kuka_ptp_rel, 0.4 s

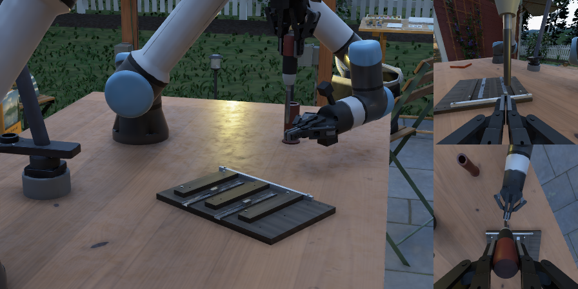R joints 46 38 46 85 89 -14, 483 217 1063, 0 2 -100, 87 -50 -1, 31. L joints -13 40 93 51 53 5, 497 232 859, -64 -76 -12, -76 65 0, 2. Camera 687 -1263 1324, -23 92 -31, 97 24 0

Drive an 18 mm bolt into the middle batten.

R: PTP_REL {A1 0.08, A2 0.00, A3 0.56, A4 0.56, A5 0.00, A6 0.09}
R: GRIP(10.0)
L: GRIP(0.3)
